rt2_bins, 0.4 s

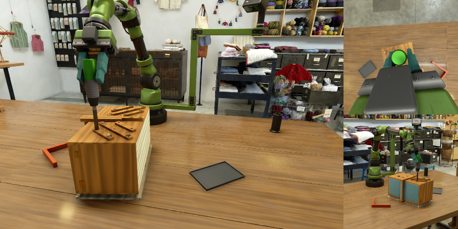R 556 22 318, 57 10 -82, 16 -99 -1, 35. Camera 1021 324 400, -93 -19 -33, -21 98 1

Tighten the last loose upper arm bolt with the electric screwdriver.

0 128 128 140 128 128 128 186
